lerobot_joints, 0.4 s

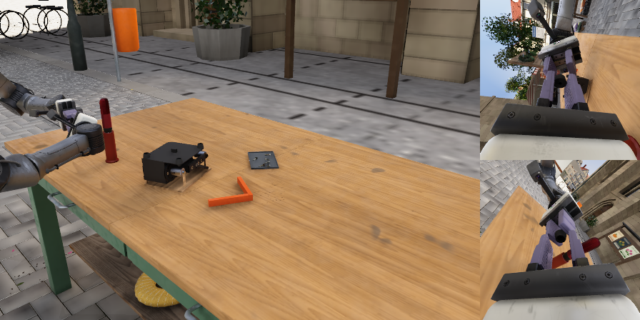R joints -3 47 -21 116 131 -57 31, 341 -169 949, 0 100 1, 50 0 86, 30. L joints 32 23 -72 111 100 -17 29, 342 -132 950, 1 -100 0, 0 0 -100, 21. Torso joints 370. Base. Camera 78 -1546 1363, 50 78 -39, 84 -54 -2
{"right_j1.pos": -2.9, "right_j2.pos": 47.2, "right_j3.pos": -21.0, "right_j4.pos": 116.1, "right_j5.pos": 131.3, "right_j6.pos": -57.2, "right_j7.pos": 31.3, "right_grip.pos": 32, "left_j1.pos": 31.7, "left_j2.pos": 22.6, "left_j3.pos": -71.8, "left_j4.pos": 110.5, "left_j5.pos": 99.5, "left_j6.pos": -16.5, "left_j7.pos": 28.8, "left_grip.pos": 22, "t1.pos": 370.1, "forward.pos": 0.0, "left.pos": 0.0, "turn_left.pos": 0.0}

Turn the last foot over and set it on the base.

{"right_j1.pos": -2.0, "right_j2.pos": 46.3, "right_j3.pos": -22.4, "right_j4.pos": 116.6, "right_j5.pos": 129.8, "right_j6.pos": -55.9, "right_j7.pos": 32.3, "right_grip.pos": 32, "left_j1.pos": 31.8, "left_j2.pos": 22.6, "left_j3.pos": -71.8, "left_j4.pos": 110.5, "left_j5.pos": 99.5, "left_j6.pos": -16.5, "left_j7.pos": 28.8, "left_grip.pos": 0, "t1.pos": 370.1, "forward.pos": 0.1, "left.pos": 0.1, "turn_left.pos": 0.0}
